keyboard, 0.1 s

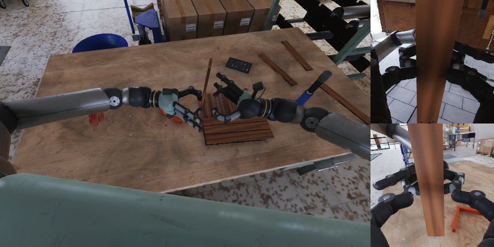R 92 427 342, -99 0 16, 16 0 99, 48, tips 0 -33 129, 23 102 129, 0 32 130, -23 101 131. L 58 448 346, 99 0 -16, 16 0 99, 34, tips 0 26 129, 23 -84 143, 0 -25 131, -23 -84 143. Base. Camera 698, 0 86 52, 100 0 0

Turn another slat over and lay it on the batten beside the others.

R> d1 L> d1 x15
